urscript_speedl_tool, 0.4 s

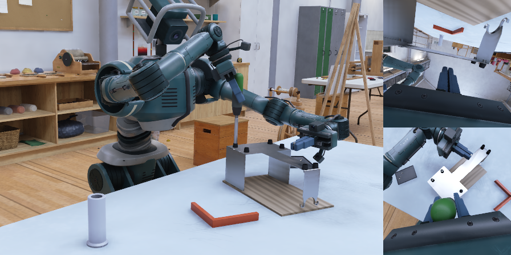R 153 188 1406, 47 88 -5, -9 -1 -100, 32. L 304 307 1280, -77 14 -63, 64 1 -77, 2. Base. Camera 465, 0 20 98, 100 -2 0

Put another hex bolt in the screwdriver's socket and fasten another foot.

speedl(in_tool([0.000, 0.000, 0.000, 0.00, 0.00, 0.00]), a=5) # right
rq_move(255) # right
speedl(in_tool([0.051, 0.025, 0.041, -0.01, -0.16, 0.01]), a=5) # left
rq_move(255) # left
set_base([0.000, 0.000, 0.000])
